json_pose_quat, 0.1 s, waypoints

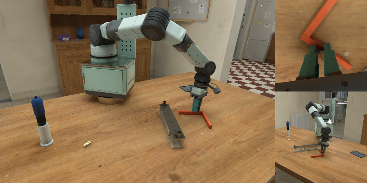R 70 507 34, 8 -5 -100, 86 -50 9, 14. Camera 911 387 472, -89 -21 -40, -24 97 2
{"arm": {"position": [0.070, 0.507, 0.034], "rotation": [0.040, 0.865, 0.500, 0.022], "gripper": 0.014}}

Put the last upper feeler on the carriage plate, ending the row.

{"arm": {"position": [0.071, 0.506, 0.046], "rotation": [0.036, 0.865, 0.500, 0.022], "gripper": 0.000}}
